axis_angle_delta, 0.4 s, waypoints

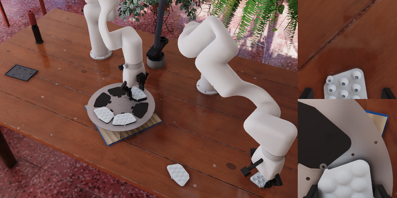R 327 47 86, 0 1 -100, -93 38 0, 66. L 495 669 43, 0 -1 -100, -66 -75 1, 78. Camera 1195 552 1015, -64 -32 -70, -44 90 0

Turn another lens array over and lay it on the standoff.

right position: 0.0 0.0 0.0; gripper: 6.2
left position: 0.0 0.1 -0.7; rotation: 0.95 -0.32 -0.01 0.7
